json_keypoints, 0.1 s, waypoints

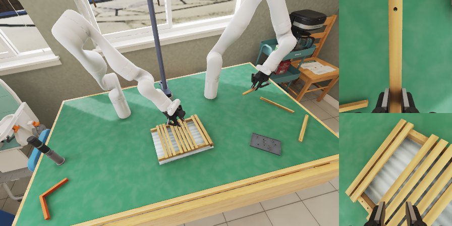R 346 20 119, 8 44 -89, 67 -69 -28, 29. L 178 594 97, -7 -23 -97, -92 -37 16, 14. Camera 908 -96 795, -69 8 -72, 21 97 -10
{"right": {"points": [335.8, -33.1, 226.5, 329.2, 36.8, 126.1, 362.1, 2.9, 112.4]}, "left": {"points": [186.2, 622.3, 213.1, 161.7, 587.9, 99.4, 193.3, 600.7, 94.0]}}

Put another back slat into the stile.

{"right": {"points": [347.6, -69.8, 223.3, 342.6, 14.9, 135.0, 383.9, -8.6, 123.6]}, "left": {"points": [211.2, 582.8, 219.3, 190.2, 535.8, 110.4, 207.0, 545.3, 105.0]}}
